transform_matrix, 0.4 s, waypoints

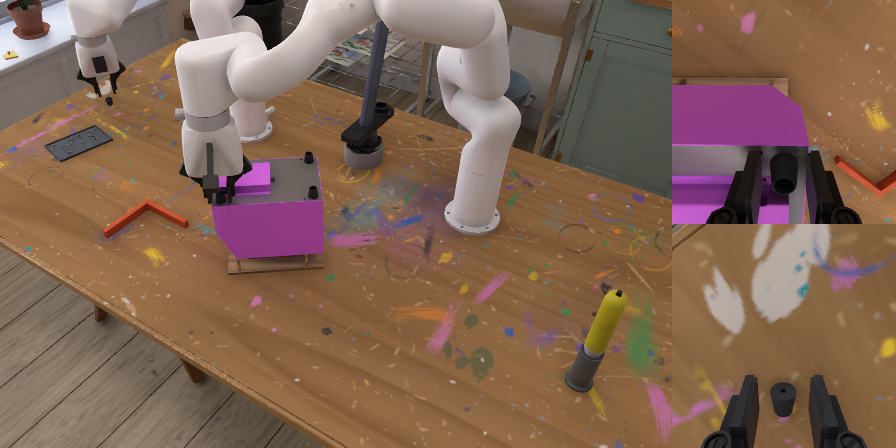R 167 -773 50, -7 -10 -99, -85 53 1, 34. L 496 -24 216, 0 0 -100, 63 -77 0, 30. Camera 1132 648 928, -63 -41 -66, -55 84 1
right matrix: -0.524 -0.849 -0.071 0.167 -0.843 0.528 -0.103 -0.773 0.125 0.006 -0.992 0.050; gripper: 0.034
left matrix: 0.774 0.633 -0.001 0.496 0.633 -0.774 -0.001 -0.024 -0.002 0.000 -1.000 0.216; gripper: 0.030

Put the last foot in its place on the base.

right matrix: -0.524 -0.849 -0.070 0.166 -0.842 0.529 -0.107 -0.773 0.128 0.003 -0.992 0.031
